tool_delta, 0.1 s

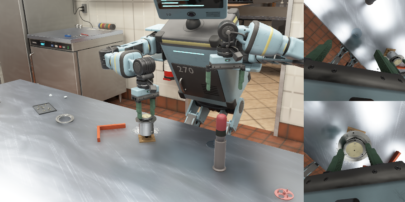R -40 514 1252, 0 100 -3, -80 -1 -59, 55. L 262 369 1150, -1 100 0, -100 -1 -4, 110. Base. Camera 630, -1 34 94, 100 3 0

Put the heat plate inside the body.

R499501504500500500495 L500500500500500500500 B500500500
